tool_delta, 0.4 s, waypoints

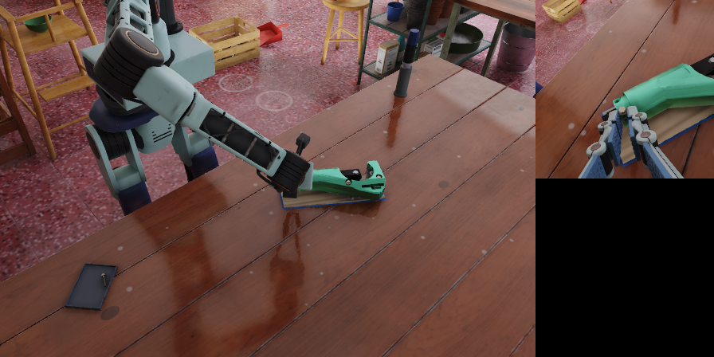R 69 806 878, 10 72 69, 99 -2 -12, 11. Base. Camera 880, 0 68 74, 100 0 0

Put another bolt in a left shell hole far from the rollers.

R499500502500500500489
